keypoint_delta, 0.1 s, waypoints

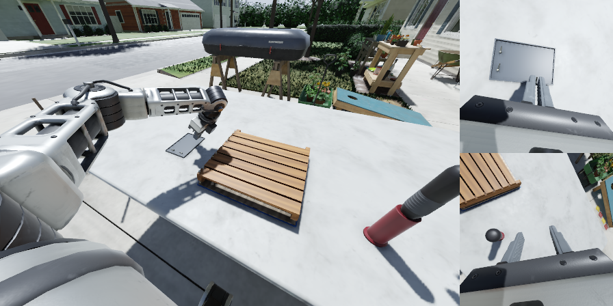R 428 106 197, 3 78 62, 66 -48 58, 52. L -134 360 539, -43 85 30, 54 -3 84, 6. Base. Head 28 40. Camera 407, 0 64 76, 100 0 0

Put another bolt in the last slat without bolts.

R500500499 L498489500516511484522511494 B500500501 E495500
